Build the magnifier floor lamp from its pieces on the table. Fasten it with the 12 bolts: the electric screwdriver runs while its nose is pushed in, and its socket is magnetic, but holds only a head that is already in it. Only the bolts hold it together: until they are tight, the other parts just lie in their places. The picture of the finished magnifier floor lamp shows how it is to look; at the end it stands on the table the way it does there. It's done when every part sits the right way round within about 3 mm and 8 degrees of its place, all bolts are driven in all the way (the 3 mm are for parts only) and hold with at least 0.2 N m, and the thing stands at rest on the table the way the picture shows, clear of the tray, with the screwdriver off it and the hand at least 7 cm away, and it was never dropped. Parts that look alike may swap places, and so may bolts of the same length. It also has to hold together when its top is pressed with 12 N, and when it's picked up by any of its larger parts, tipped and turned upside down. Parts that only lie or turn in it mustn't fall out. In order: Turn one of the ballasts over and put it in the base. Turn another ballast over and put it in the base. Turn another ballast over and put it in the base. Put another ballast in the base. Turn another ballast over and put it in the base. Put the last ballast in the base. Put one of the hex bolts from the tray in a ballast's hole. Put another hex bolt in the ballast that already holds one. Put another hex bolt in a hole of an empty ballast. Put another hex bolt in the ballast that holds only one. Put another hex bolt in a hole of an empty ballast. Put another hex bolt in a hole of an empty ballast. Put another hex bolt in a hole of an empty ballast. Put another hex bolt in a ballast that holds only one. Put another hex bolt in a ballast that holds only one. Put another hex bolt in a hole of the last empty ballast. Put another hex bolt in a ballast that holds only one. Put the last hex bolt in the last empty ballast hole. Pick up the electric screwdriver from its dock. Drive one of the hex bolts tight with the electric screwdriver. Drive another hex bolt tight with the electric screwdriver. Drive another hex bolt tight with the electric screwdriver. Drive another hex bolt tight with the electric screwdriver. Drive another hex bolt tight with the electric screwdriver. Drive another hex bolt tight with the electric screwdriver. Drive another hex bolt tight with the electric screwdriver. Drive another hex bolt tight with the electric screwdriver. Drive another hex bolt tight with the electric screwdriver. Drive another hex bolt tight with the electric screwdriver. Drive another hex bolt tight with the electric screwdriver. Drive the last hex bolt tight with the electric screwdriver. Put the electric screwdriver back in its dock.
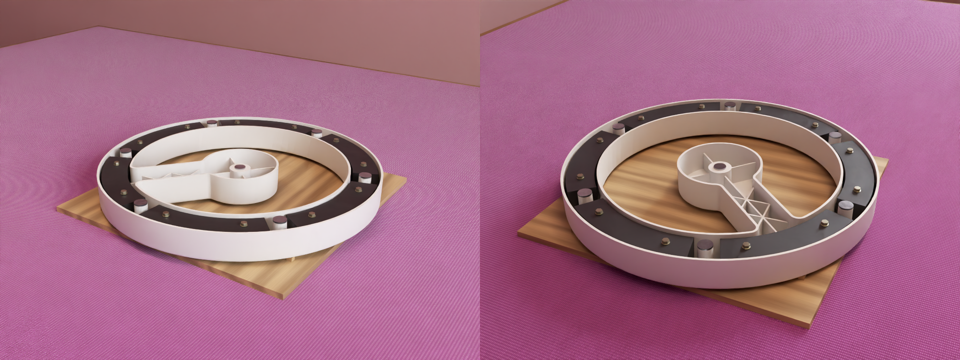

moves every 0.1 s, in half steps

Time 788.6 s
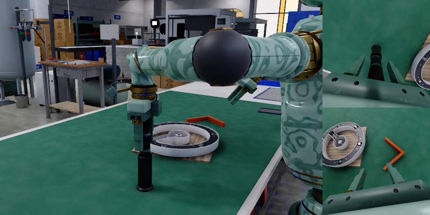C515 R582577563436577503505500600060e684557574 L492576432500600500532500595064e528513370

L502484500
L502470498
L500452498
L500436500
L500426500
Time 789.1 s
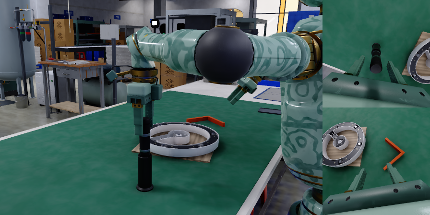C515 R582577563436577503505500600060e684557574 L492564432500600500532500595064e528512369

L500432500
L500440498
L500458498
L502474500
L502488500
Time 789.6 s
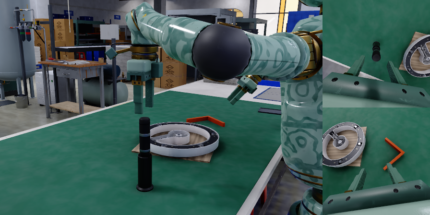C515 R582577563436577503505500600060e684557574 L493552432500600500532500595064e527511370

hold
hold
hold
hold
L500498500
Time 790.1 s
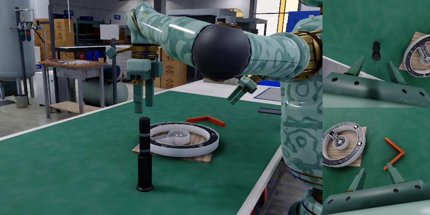C515 R582577563436577503505500600060e684557574 L493551432500600500532500595064e527511370

hold
hold
hold
hold
hold
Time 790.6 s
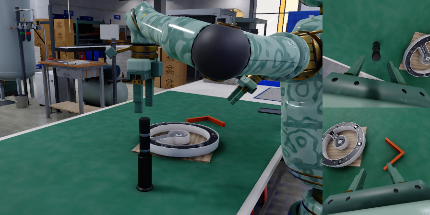C515 R582577563436577503505500600060e684557574 L492551432500600500532500595064e527511370

done
